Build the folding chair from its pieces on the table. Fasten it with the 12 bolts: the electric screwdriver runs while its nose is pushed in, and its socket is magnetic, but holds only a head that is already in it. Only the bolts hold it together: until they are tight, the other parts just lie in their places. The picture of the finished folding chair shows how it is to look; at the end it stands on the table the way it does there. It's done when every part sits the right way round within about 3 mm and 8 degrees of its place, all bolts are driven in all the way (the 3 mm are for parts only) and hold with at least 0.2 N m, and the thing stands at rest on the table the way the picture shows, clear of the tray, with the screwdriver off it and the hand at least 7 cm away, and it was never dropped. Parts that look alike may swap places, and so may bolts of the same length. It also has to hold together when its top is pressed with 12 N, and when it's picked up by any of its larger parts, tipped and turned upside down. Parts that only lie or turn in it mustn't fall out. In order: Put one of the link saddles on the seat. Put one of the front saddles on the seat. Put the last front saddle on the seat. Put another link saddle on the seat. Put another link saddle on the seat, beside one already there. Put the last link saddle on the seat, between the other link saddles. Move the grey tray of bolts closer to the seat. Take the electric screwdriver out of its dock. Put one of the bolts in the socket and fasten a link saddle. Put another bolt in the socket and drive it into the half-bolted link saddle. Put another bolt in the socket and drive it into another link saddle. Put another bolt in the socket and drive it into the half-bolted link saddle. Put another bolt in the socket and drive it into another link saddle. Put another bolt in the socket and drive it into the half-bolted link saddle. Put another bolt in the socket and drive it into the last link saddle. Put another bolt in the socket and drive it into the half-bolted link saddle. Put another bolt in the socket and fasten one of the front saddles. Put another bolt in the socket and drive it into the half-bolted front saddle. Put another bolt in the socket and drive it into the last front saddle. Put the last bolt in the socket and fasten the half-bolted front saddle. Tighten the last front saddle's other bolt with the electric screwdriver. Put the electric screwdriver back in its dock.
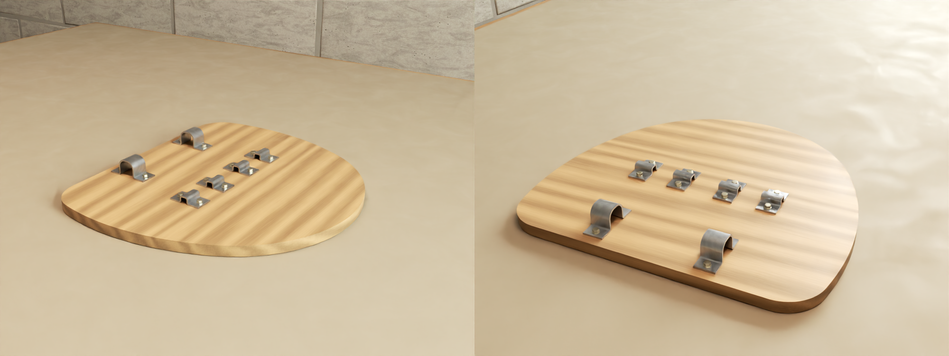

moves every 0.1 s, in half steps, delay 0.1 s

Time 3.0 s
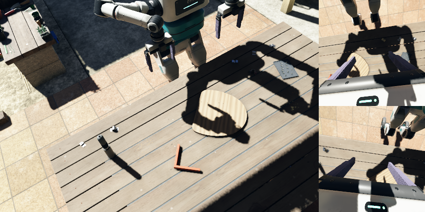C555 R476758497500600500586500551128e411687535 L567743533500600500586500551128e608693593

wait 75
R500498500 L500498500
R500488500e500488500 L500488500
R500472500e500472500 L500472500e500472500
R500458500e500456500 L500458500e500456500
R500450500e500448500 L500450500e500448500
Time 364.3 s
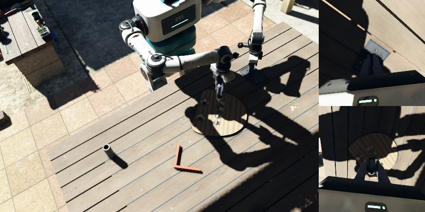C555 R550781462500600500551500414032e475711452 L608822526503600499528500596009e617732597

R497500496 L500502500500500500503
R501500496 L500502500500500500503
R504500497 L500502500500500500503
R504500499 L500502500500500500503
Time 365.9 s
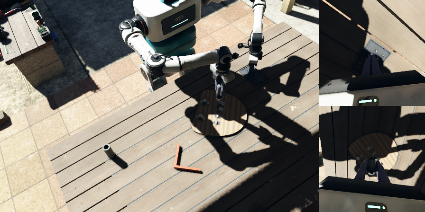C555 R550781462500600500551500414032e475711452 L608822525503600499528501596002e616732597

hold
hold
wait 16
L502488500
R502504500 L502468498
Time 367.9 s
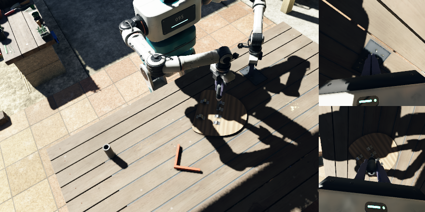C555 R550781462500600500551500414032e475711452 L608822525503600499528500596002e616732597

R502508500 L489452486504492510500e506484489
R502510500 L469448471506482523500
L443458451507472539500
R500508498 L424476436507462552500
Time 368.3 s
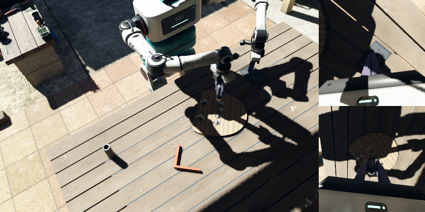C555 R550782462499600500551501414032e476712452 L603812521492600501519501598002e617730595

R498508500 L416488427504458558500
L417492423498458559500
L419490421492458558500
L419488419488458559500
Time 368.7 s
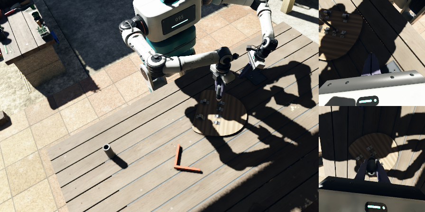C555 R550782462500600500551500414032e475712452 L585809505451587494488500599002e617736584

L420488416484458558500
L422488416479458556500
L430500425478462547500
L438522438482470534500
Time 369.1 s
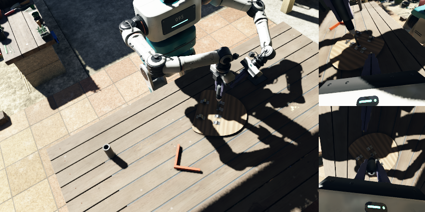C555 R550782462500600500551500414032e475712452 L567806487425557467459499591002e613746582

L449536452489482518500e476544488
L462542470495492507500
L477536486
L489528496
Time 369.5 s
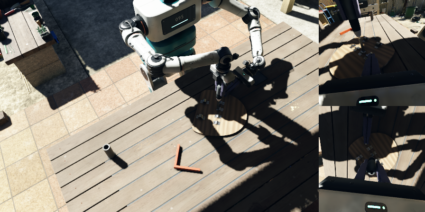C555 R550782462500600500551500414032e475712452 L557813479423545455449499586002e608756580

L498520498
L500518500
L500512500
hold
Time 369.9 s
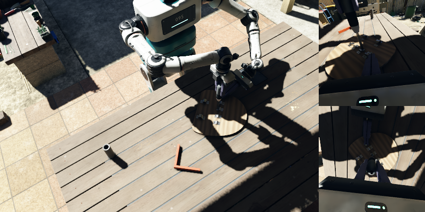C555 R550782462500600500551500414032e475712452 L556817478423545454449500586002e606758579

hold
R500506500
hold
hold
R500504500
R500500500
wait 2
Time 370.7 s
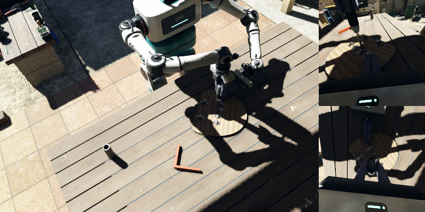C555 R550782462500600500551500414032e475712452 L556817478423545454449500586002e606759579

R500502500
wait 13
R500488500
R500466500
R500438502502510500500
R505422507500528500500
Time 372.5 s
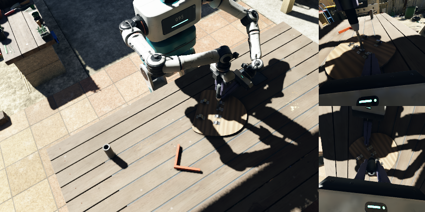C555 R549779462500600500551500414032e475710452 L556817478423544454449500586002e606759579

R508434513500554500500 L500500502497500505500
R514464522500580500500 L500486502491500516500
R515490530500598500500 L502472502486500523500
R516498534498602500500 L504468501486500523500
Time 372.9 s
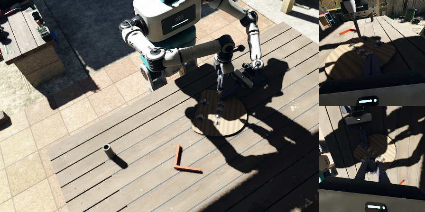C555 R551766465500600501514501401032e477703454 L556816478421539453449500586002e605760579

R516498534500604500500 L503476504489500518500
R518498531500604500500
R515498530500602500500
R515498530500598500500
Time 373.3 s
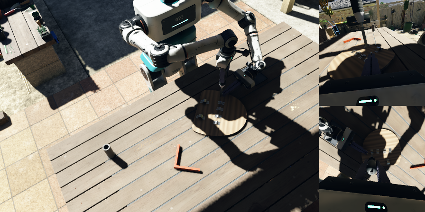C555 R555766472500600500441500420032e481701457 L557811479417525450449500586002e603763580

R510502525500582500500
R507508519500558500500
R504508511500532500500
R501502506500512500500
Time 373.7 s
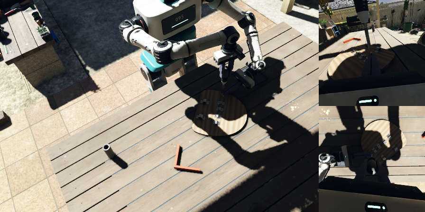C555 R557767477500600500405500470032e485700460 L557811479417525451449500586002e603763580

hold
R500498500
R500498498500500500500
hold
hold
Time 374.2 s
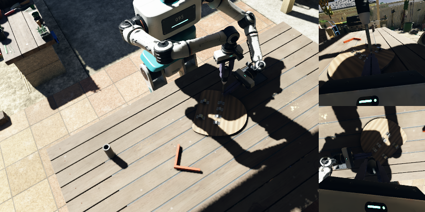C555 R558767478500600500404500473032e485700460 L557811479417525451449500586002e603763580

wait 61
R500504500
R502510500
R500510500
R500506500500498500500
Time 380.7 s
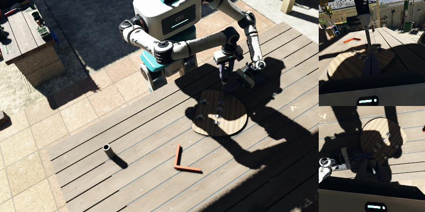C555 R558769477500600500404500473032e485701460 L557811479417525451449500586002e603763580

R500502500500468500500 L500498500
R502500502500430500500
R503500504500408500500
R505502503500404500500
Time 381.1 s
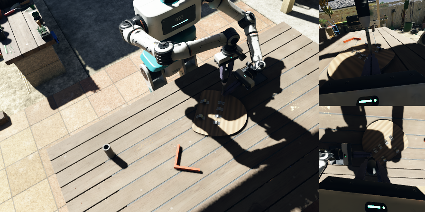C555 R558769477500600500414500449032e485702460 L557811479417525451449500586002e603763580

R503502504500402498500
R503500504500402500500 L500498500498500502500
R501500504500404500500
R499500504502404500500
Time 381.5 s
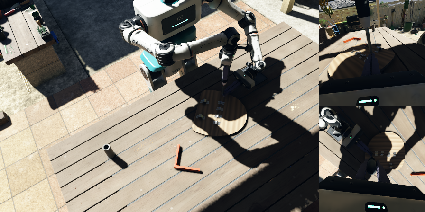C555 R559770478500600500470500405032e486704460 L557811479417525450449500586001e603763580

R498498502502404500500
R498500502500406500500
R498500502500436500500
R500500502500474500500
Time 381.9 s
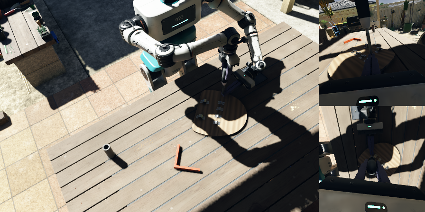C555 R558770479500600500540500409032e486705460 L557811479417524450449500586002e603764580

R500500500
hold
hold
hold
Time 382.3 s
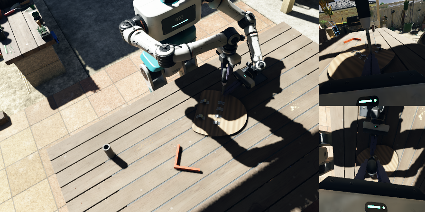C555 R558770479500600500551500414032e486706460 L557811479417525450449500586001e603764580

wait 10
L500500500500500500514
R500498500 L500500500500500500508
hold
R500496500
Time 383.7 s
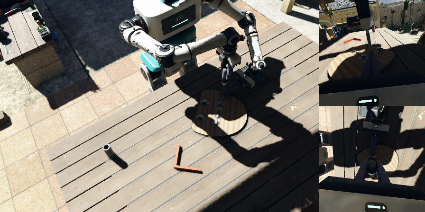C555 R558770479500600500551500414032e486706460 L557811479417524450449500586009e603763580

hold
hold
L505498503
L519494513
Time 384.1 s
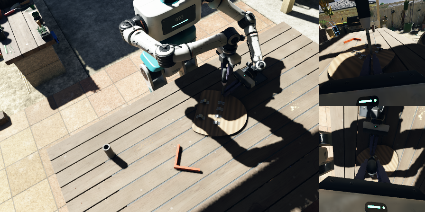C555 R558770479500600501551500414032e486705460 L557811479417524450449500586008e603763580

L535484524
R500498500 L546470531
R499498494 L546462529
R496500478 L536464522
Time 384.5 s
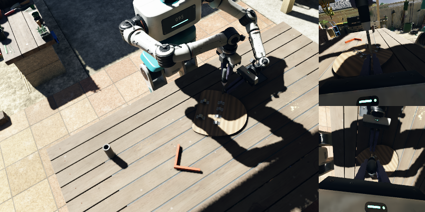C555 R558770479500600501551500414032e486705460 L564808483417525450449500586008e605760584

R492500457 L525476514
R489498435 L511488506
R487500425
R490516433
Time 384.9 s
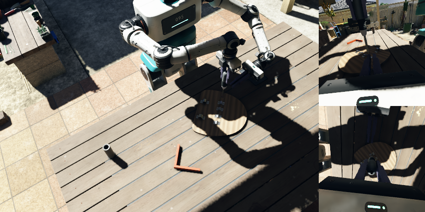C555 R557770470500600501551501414032e483706457 L570802486417525450449500586008e607757587

R496530452
R498534476
R501530492
R502520498
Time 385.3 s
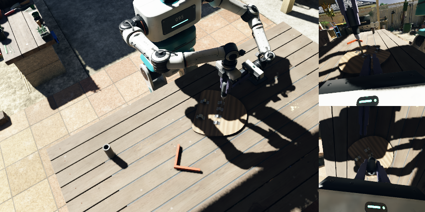C555 R555776460500600501551501414032e480709455 L570802486417525450449500586008e607757587

R500510500
hold
hold
hold
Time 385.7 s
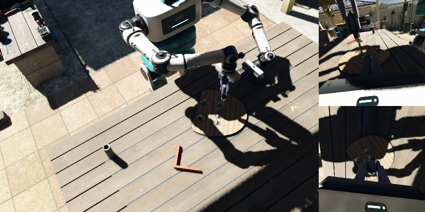C555 R556779459500600501551500414032e481711455 L570802486417524450449500586008e607757587

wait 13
L500500502502500498500
R502502500 L510502510506504489500
R504504499 L522502523514508475500
R504506499 L535508539522512462500
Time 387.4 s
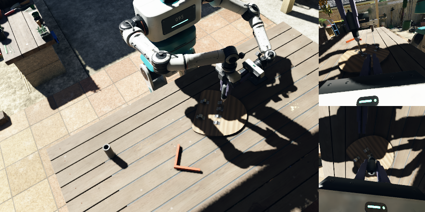C555 R556779459500600501551501414032e481711455 L571802488417531453451500587008e608755587

R502504502 L548516555528516448500
L562516562528518440500
R497500505 L570514563528518438500
R495502505 L570514563525518437500
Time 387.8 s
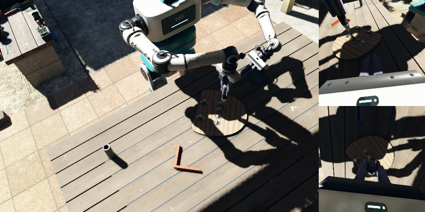C555 R556780459500600500551500414032e481711456 L583805500433569471461501592008e614742590

R494502503 L572512563525520437500
R496502499 L574510562523520435500
R497502494 L575508560521518433500
L570516555516516438500
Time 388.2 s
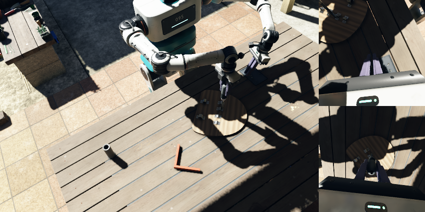C555 R555780460500600501551500414032e480711455 L599808513472596492474500597008e617733592

R501502494 L561526546513514449500
R503502495 L540534530509510468500e500498502
R506502499 L518536511
L504524501
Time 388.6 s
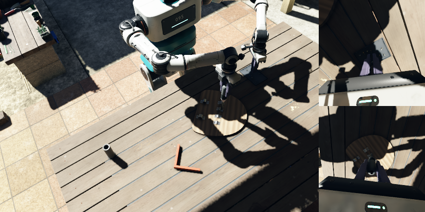C555 R556780459500600501551501414032e481711455 L610814521503600501483500599008e617731594

R503496506 L498510500500500500500
L500502500
R501496504
R498498502
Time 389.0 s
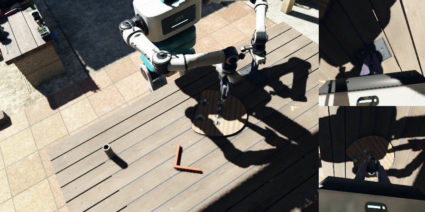C555 R556780460500600501551501414032e481711456 L610816521503600501483500599008e617732594

R496498501
hold
R497498496
R499498496
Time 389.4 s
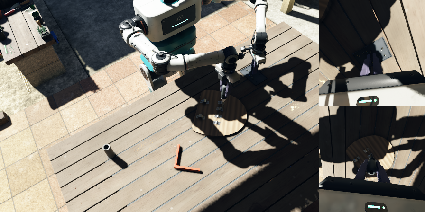C555 R556780460500600500551500414032e480711455 L610816521503600501483500599008e617732594

R502498498
R504498499
R504498501
hold
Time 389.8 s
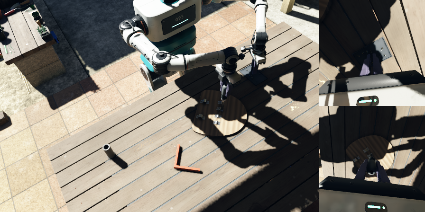C555 R556780459500600501550501414032e481711455 L610816521503600501483500599008e617732594

R502498502
R500498502
R498498502
hold
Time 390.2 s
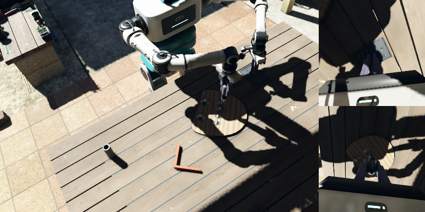C555 R556780460500600501551501414032e481711456 L610816521503600501483500599008e617732594

R496498499
R498498498
hold
R502498502
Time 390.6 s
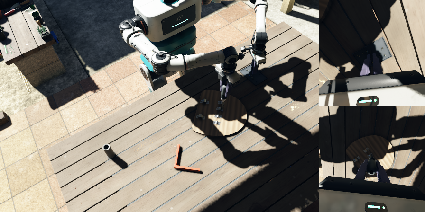C555 R556780459500600501551500414032e480711455 L610816521503600501483500599008e617732594

hold
R500500502
hold
R500500500
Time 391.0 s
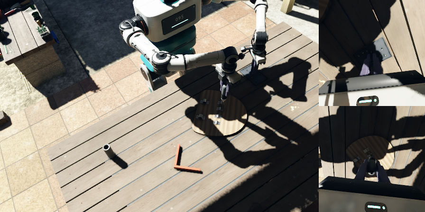C555 R556780460500600501551500414032e481711455 L610816521503600501483500599008e617732594

hold
hold
hold
hold
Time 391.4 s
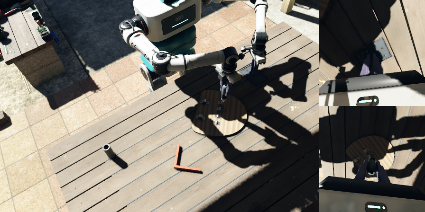C555 R556780460500600501551500414032e481712455 L610816521503600501483500599008e617732594

hold
hold
hold
hold
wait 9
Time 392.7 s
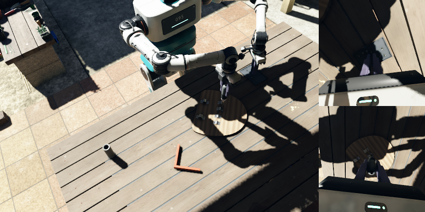C555 R556780460500600501551500414032e481712455 L610816521503600501483500599008e617732594

hold
hold
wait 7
L500502500
R498500502 L498512498
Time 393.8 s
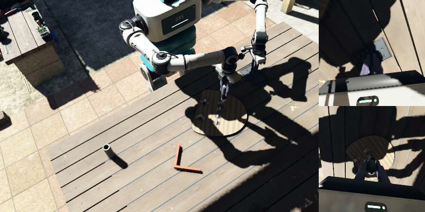C555 R556780460500600501551500414032e481712455 L610816521503600501483500599008e617732594

R496502503 L495522497
R496502501 L496524499
L496518499
R498500498 L498516500
